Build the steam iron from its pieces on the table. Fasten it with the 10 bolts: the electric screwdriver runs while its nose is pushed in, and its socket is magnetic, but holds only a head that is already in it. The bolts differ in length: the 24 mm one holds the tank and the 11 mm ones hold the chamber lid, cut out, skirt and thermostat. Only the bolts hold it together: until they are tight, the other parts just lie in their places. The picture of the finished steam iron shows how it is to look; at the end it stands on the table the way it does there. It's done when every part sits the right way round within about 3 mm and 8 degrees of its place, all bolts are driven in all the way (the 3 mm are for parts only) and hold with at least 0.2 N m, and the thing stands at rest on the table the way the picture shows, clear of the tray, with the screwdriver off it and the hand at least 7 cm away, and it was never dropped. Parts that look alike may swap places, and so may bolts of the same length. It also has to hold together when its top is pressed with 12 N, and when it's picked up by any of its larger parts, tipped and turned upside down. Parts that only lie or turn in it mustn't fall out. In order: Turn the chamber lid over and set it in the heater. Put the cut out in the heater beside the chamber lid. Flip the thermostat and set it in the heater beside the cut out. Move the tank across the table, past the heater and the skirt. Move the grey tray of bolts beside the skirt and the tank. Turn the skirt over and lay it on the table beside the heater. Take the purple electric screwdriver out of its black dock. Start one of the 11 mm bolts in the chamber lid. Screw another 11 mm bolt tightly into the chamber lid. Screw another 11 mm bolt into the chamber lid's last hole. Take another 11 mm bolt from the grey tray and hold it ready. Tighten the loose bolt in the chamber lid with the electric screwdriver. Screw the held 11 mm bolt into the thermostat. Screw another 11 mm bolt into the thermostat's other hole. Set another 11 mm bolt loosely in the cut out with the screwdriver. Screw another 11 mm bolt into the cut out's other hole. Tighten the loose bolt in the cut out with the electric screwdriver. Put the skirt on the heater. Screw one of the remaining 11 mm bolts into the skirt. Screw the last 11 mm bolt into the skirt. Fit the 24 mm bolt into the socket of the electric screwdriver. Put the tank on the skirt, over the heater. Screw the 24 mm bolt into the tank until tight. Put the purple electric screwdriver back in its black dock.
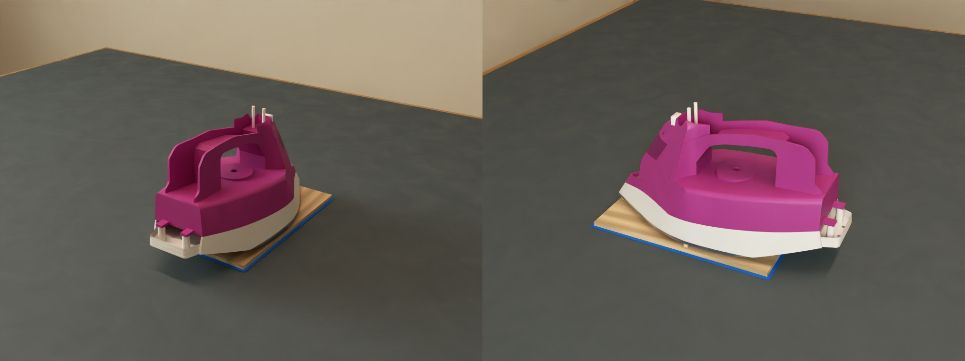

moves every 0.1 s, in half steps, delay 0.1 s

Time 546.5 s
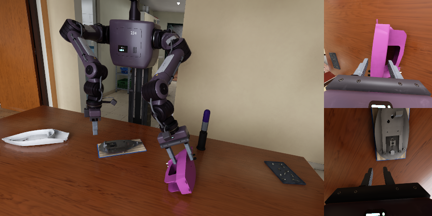C518 R428603449499600500537500407030e388490496 L530601401545589493413546518058e520501466

hold
L499496504500500500460
L501496504500500500460
L501498506500500500460
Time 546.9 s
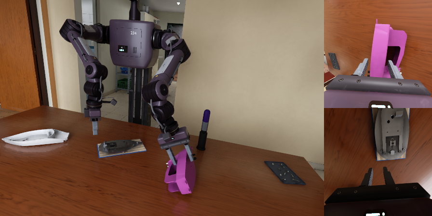C518 R428603449499600500537500407030e388490496 L530602400545589493413546518057e519501466

L501496506500500500460
L501496506500500500490
L501498504500500498490
L501498504500500498490
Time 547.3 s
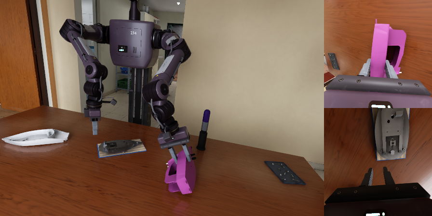C518 R428603449499600500537500407030e389490496 L530602401545589493413545518039e520501466

hold
hold
hold
R498498502
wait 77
R498492502 L501494506
R497474505 L501482506
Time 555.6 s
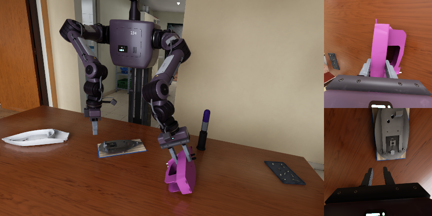C518 R428603449499600500537500407030e389490496 L530602401545589493413545518039e519501466

R486458512 L501468504
R454460533 L499462504
R426468551 L497462507
R413474559 L495454507498500500500
